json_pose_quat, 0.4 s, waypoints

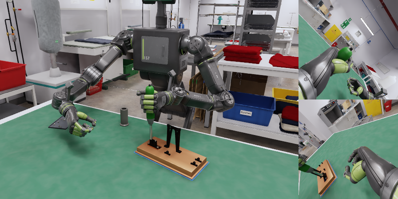R 622 -2 119, -35 86 -38, 93 35 -7, 5, tips 17 33 107, 18 61 108, 7 43 74, -10 40 66, -21 39 60. L 543 131 244, 59 -80 4, -79 -59 -13, 0, tips 35 -63 103, 20 -36 71, 5 -35 70, -9 -30 65, -21 -29 64. Base. Camera 1270 567 562, -83 -42 -36, -46 89 1
{"right": {"position": [0.622, -0.002, 0.119], "rotation": [0.474, -0.488, -0.672, -0.292], "gripper": 0.005, "thumb": [0.017, 0.033, 0.107], "index": [0.018, 0.061, 0.108], "middle": [0.007, 0.043, 0.074], "ring": [-0.010, 0.040, 0.066], "little": [-0.021, 0.039, 0.060]}, "left": {"position": [0.543, 0.131, 0.244], "rotation": [0.281, 0.597, -0.352, 0.664], "gripper": 0.000, "thumb": [0.035, -0.063, 0.103], "index": [0.020, -0.036, 0.071], "middle": [0.005, -0.035, 0.070], "ring": [-0.009, -0.030, 0.065], "little": [-0.021, -0.029, 0.064]}, "base": [0.000, 0.000, 0.000]}

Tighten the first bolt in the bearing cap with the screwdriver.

{"right": {"position": [0.622, -0.001, 0.118]}, "left": {"position": [0.542, 0.133, 0.247], "rotation": [0.288, 0.593, -0.349, 0.666], "thumb": [0.034, -0.066, 0.101], "index": [0.021, -0.043, 0.055], "middle": [0.005, -0.045, 0.055], "ring": [-0.010, -0.044, 0.054], "little": [-0.022, -0.039, 0.047]}}
